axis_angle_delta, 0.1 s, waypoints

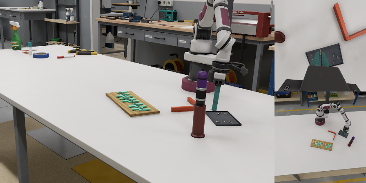R 314 324 813, 4 -6 -100, -84 -54 0, 6. Camera 1346 1030 1213, -64 -71 -27, -75 66 2

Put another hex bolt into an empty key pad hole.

position: 2.8 -3.8 1.5; rotation: 0.83 0.49 -0.27 13.1; gripper: 0.3
